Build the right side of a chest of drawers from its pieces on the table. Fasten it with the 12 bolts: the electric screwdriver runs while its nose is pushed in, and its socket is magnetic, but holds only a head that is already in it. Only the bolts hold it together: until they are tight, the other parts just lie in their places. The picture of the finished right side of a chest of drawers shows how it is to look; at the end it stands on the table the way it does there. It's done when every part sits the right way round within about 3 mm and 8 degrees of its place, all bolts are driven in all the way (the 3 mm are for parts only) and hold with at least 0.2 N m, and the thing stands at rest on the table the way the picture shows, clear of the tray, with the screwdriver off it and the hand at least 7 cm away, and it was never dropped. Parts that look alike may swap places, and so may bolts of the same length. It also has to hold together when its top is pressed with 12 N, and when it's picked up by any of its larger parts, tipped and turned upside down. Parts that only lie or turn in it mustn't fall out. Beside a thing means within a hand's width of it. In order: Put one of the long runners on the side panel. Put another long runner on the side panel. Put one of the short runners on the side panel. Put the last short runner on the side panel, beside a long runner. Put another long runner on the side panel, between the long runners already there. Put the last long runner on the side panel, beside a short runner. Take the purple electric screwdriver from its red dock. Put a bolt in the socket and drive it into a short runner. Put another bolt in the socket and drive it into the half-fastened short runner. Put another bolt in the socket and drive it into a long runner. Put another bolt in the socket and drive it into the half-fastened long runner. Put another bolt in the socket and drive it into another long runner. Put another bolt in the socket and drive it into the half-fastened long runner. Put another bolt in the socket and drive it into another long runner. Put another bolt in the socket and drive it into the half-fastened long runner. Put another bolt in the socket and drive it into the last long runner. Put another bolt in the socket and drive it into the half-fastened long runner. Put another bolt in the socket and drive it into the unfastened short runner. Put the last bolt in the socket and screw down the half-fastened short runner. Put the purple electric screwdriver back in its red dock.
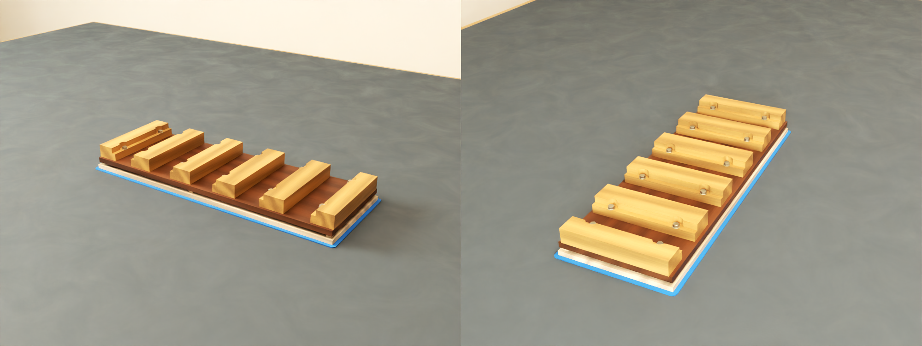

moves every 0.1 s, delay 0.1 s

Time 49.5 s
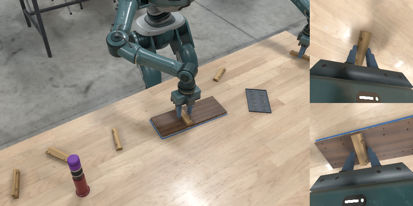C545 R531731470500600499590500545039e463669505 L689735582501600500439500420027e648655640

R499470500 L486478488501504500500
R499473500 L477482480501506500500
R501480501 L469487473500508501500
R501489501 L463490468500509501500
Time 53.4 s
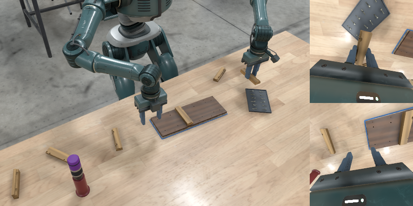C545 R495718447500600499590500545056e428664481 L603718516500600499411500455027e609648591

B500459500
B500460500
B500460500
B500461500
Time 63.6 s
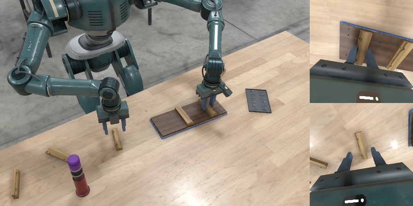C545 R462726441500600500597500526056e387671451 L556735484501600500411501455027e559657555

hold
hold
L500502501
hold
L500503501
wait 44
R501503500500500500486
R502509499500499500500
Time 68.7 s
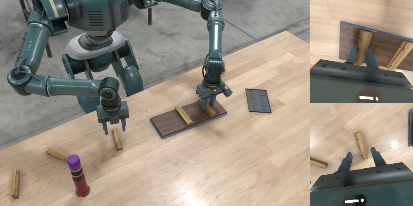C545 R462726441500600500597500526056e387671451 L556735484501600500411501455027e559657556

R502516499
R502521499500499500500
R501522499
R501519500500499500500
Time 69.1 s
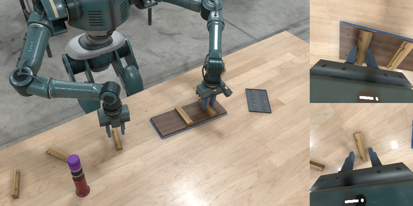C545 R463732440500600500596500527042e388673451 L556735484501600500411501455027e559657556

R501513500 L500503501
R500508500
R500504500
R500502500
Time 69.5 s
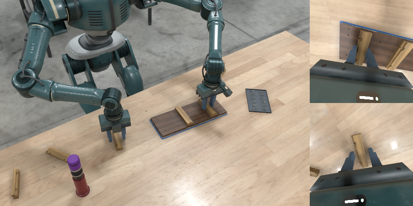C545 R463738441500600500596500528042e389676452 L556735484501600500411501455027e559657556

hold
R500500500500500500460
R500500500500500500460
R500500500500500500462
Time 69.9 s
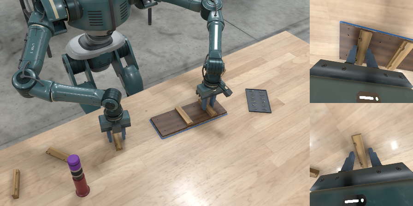C545 R463738441500600500596500528038e389676452 L556735484501600500411501455027e559657556

hold
hold
hold
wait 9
L500503501501500500514
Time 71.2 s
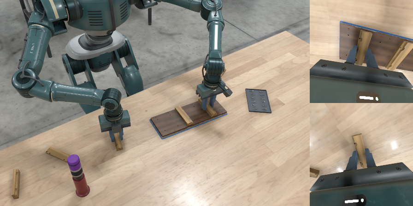C545 R463738441500600500596500528023e389676452 L556735484501600500411501455027e559657555

L500503501501500500512
hold
hold
R500499499
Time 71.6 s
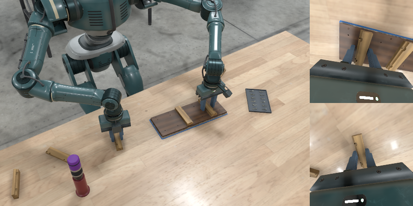C545 R463738441500600500596500528023e389676452 L556736485501600501411501455039e559657555

R500496499 L500496500
R500492500 L501492500
R500486501500501500500 L501486502500501500500
R501481501500503500500 L502482505500503500517
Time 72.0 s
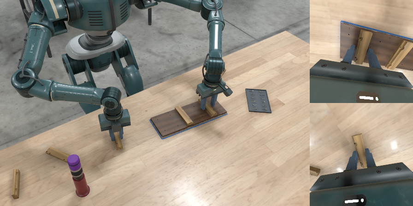C545 R463736441500600500596500528023e389675452 L556733485501600501411501455039e559656555

R505479501500509500500 L505480513500507500500
R509481502500516500500 L508481522500511501500
R514486505500526500500 L512486534500516501500
R518491506500534500500 L515490542500520500500
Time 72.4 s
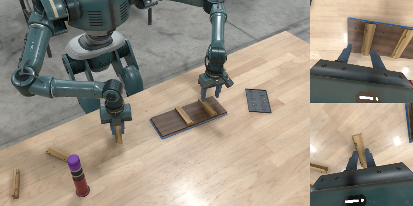C545 R465728441500600500599500511023e390673451 L558725491501600501406501466056e562652562

R520494507500540500500 L518494548500523500500
R521496508500543500500 L519495551500525501500
R522497509500545500500 L518495552500525501500
R523497509500545500500 L518494552500525500500
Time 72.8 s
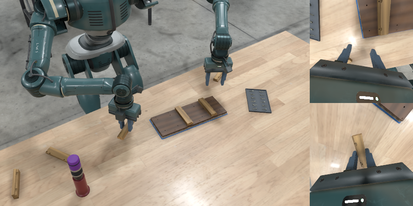C545 R473725445500600501589501454023e398674452 L566723512501600500400501500056e566650582

R522498509500545500500 L519495551500525500500
R522499509500545500500 L520496550500524500500
R522500509499545500500e523510509 L519498547500523500500
R522499510499545500500 L516501541500520500500
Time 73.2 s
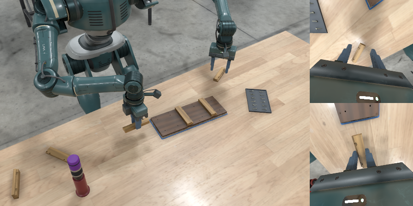C545 R482725449500600501543501410023e407677454 L574720534502600499406502534056e565649603

R522498510500545500500 L511506531500515500500
R523497509500545500500 L507511521500510500500
R523498509500545500500 L504514510501506500500
R522498509499545500500 L502513504
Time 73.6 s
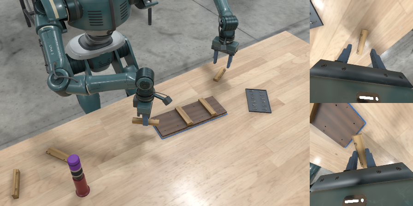C545 R492724453500600501479501402023e417680458 L578724546501600498415502552056e561649616

R521498509499545500500 L500509500
R521498508500543500500
R518501507500537499500 L500501499
R514507505499530500500e514507512
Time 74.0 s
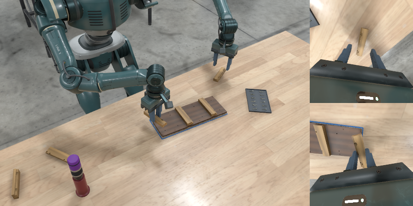C545 R501723457500600501426501433023e427681463 L579727546502600499415502553056e562650615

R510514503499521500500
R506517502500512500500
R502518501
R501515501
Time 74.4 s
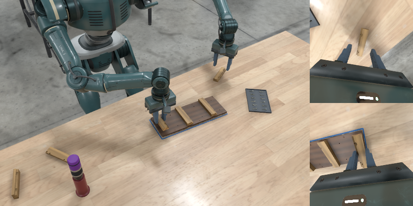C545 R505729459500600500411500455023e431683467 L579727546502600499415502553056e562650615

R500510501
R500505500500500500500
hold
hold
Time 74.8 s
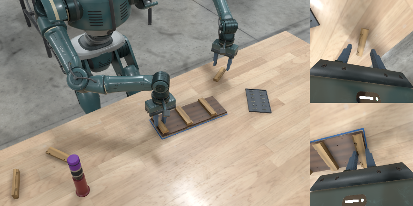C545 R505733459500600500411500455023e431685468 L579727546502600499415502553056e562650615

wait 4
R500500500500501500500
hold
hold
hold
R499502499
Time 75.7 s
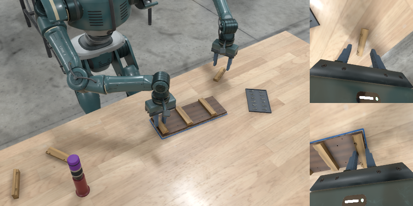C545 R505733459500600500410500456023e431685468 L579727546502600499415502553056e562650615

R498504499501500500500
R498504499
R500503499
R500502500
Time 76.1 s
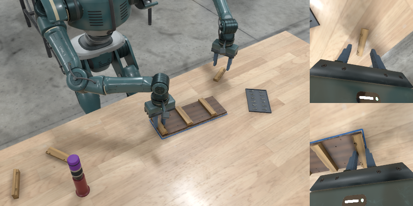C545 R505734459500600501410501456023e431686468 L579727546502600499415502553056e562650615

hold
R500502501
R500502500
hold
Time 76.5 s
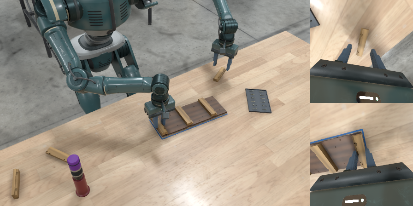C545 R504734458500600501410501456023e431686468 L579727546502600499415502553056e562650615

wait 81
L500504500500500500486
L500510500500499501500
L500516500500498501500
L499520500e502500494
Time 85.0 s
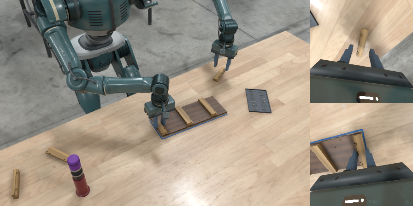C545 R504734458500600501410501456023e431686468 L579728546501600499415502553044e562650614

L499521500
L500518500
L500514501
L500508500
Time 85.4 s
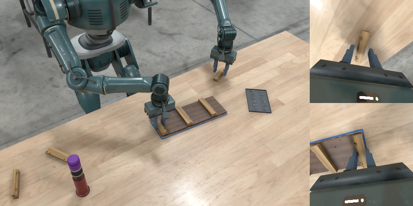C545 R504734458500600501410501456023e431685468 L578736546501600499414501551042e563651612

hold
L500501499
L500500500500500500460
L500500500500500500460
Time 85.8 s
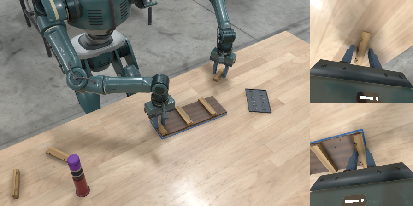C545 R504734458500600501410501456023e431685468 L578739546501600499414501552042e563651611

L500500500500500500462
hold
hold
hold
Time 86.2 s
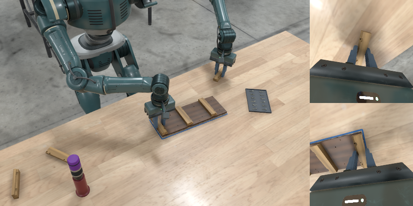C545 R504734458500600501410501456023e431685468 L578739546501600499414501552024e563651611

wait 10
R500502501500500501514
R500502501500500501512
hold
R500500499
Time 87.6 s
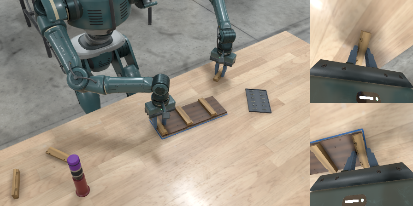C545 R505735459500600500410500456035e431685468 L578739546501600499414501552024e563651611

R500498499 L500499500
R500494499 L500495500
R499489499 L500490500
R497484499 L500484500
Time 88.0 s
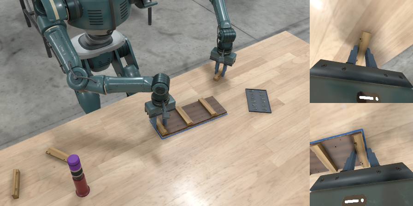C545 R504734459500600501410500456035e431685468 L578737546501600499414501552024e563651611

R493482498500499500520 L500480497500504500500
R484483495500497500500e486502490 L499478491500511500500
R474486490500494500500 L497481483500519500500e503496490
R463489485501492500500 L495487475500529500500
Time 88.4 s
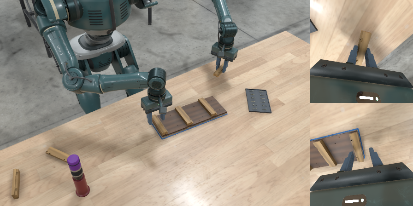C545 R500727457500600500412500453050e428684465 L578729543501600499420502560024e562650613

R455492482501491500500e455495478 L493492467500536500500
R450498481500491500500 L491496463500541500500e508500467
R450497480500490500500 L492496460500544500500
R448496482501489500500 L492495459500545499500
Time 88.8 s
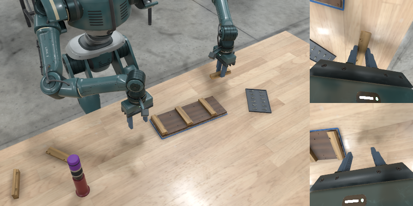C545 R481724449500600500418500442055e410683457 L576726529500600498462502593024e565650602

R447496482501490500500 L491499460500545500500
R447496481500490500500 L492498460500545500500e501499462
R447497481500490500500 L492497460500545500500
R448497480500490500500 L492495460499545500500
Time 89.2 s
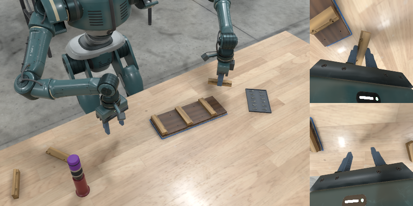C545 R459722441501600500428501430055e389681454 L573725512500600499526501596024e567650586

R449497480500490501500 L492496461499543500500
R449497480500489501500 L493498463500541500500
R450496480500489500500 L494503468500535500500
R450496480500490500500 L495509476500527500500
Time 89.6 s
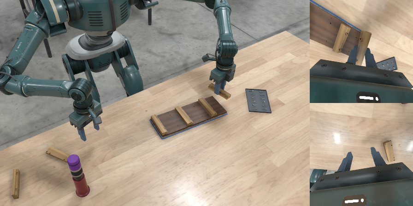C545 R437721433501600500440500420055e369676456 L570724495499600499577501564024e565650570

R452497481500491500500 L497515485500518499500
R455500483500491500500 L499518492500509499500
R462503486500492500500 L500517497499503500500
R472508490500494500500 L500513499
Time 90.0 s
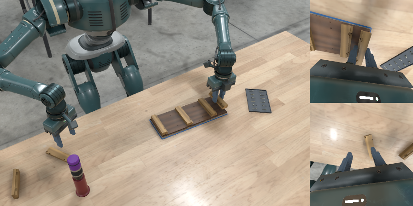C545 R417720425501600500451501413055e354669461 L568730489500600500589501545024e562653562

R484512494 L500508500500500500500
R493514497500499500500 L500504500
R498512499
R500507500
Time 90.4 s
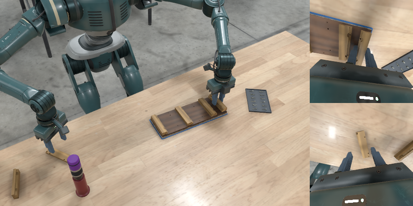C545 R411725423501600500455501411055e349667464 L569733489500600499589501545024e562655561

hold
R500501500
L500500500
hold
hold
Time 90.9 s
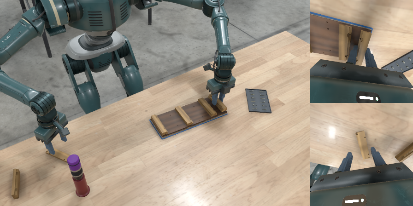C545 R411726423501600500455501411055e349668464 L569733489500600499589501545024e562655561

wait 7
L500501501
L500504502
L501505502
L501504501
hold
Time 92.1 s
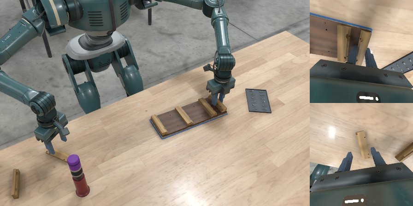C545 R411726423501600500455501411055e349668464 L569734490500600499589501545024e562656562

L500502500e499497498
L500502500
L500502500
L500503500
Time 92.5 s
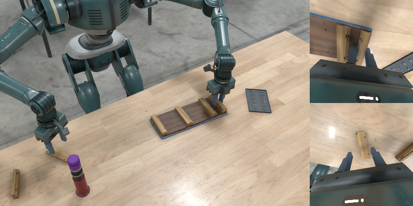C545 R411726423501600500455501411055e349667464 L569735490499600499589501545024e561655561

hold
hold
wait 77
R501500500500499500490
R503502498
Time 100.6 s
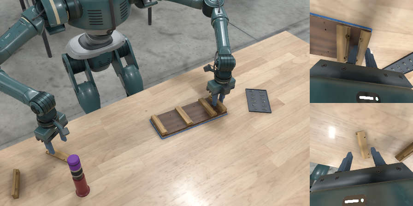C545 R411726423501600500455501411055e349667464 L569735490499600499589501545024e561655561

R507506494
R512510491500499501500
R516514489
R514517490500499500500
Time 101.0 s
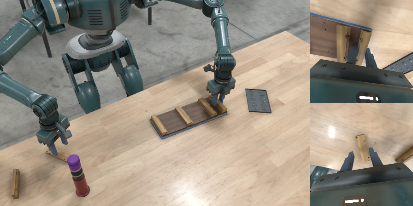C545 R414728421501600500456501410045e353669462 L569735490499600500589501545024e561655561

R508520494
R503518497
R501514499
R500509500
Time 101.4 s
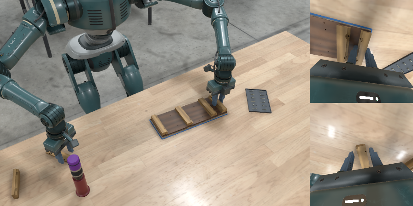C545 R418736418501600500457501410045e358673461 L569735490499600500589501545024e561655561

R500506500
hold
hold
R500500500500500500460
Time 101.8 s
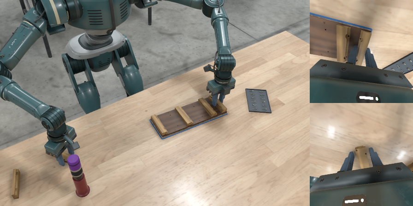C545 R418738418501600500457501410045e358674461 L569735490499600500589501545024e561655561

R500500500500500500460
R500500500500500500460
R500500500500500500465
hold
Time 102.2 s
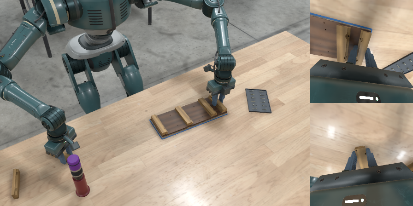C545 R418738418501600500457501410028e358674461 L569735490499600500589501545024e561655561

hold
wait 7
L500502501499500500515
L500502501499500500512
hold
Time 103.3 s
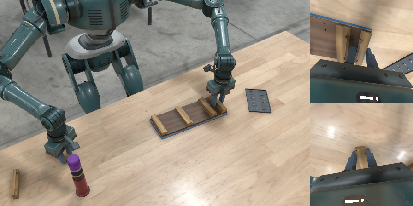C545 R418738418501600500457501410028e358674461 L569735490499600499589501545033e561655561

hold
R500499500
R500496500 L500496499
R500491500 L499492499
R500485500 L498485500
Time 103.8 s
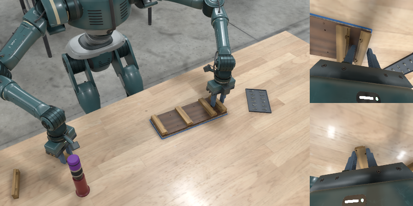C545 R418738418501600500457501410028e358674461 L569735490499600499589501545036e562655561

R502480502501501499500 L495480500499499503520
R509478506504503495500 L487474500496496507500
R518478511507506491500 L476472499493493512500
R529480519511510486500 L465472497490490518500
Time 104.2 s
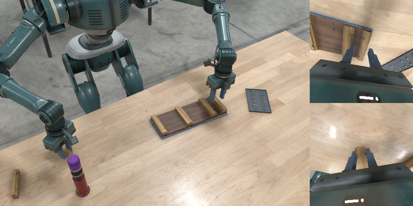C545 R419730419504600502455504411028e357672461 L566727490495600496588506547046e563652564

R539483526515514482500 L457472495488488524500
R546485530520516479500 L452473495488487528500
R549484532522516478500 L450472495488486530500
R551483534524516479500 L448471495489486531500
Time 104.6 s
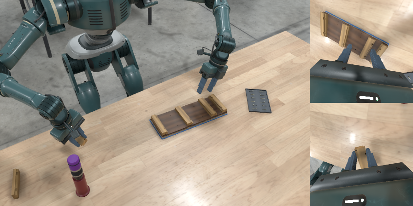C545 R434723429529594520444533424028e358674461 L549715489467592478572540557056e565653575

R551483535526515480500 L448469496490488532500
R550483533527513481500 L449468497491489533500e500511520
R548482532528512481500 L451469497492490534500
R547481532529511482500 L453471497494492532500
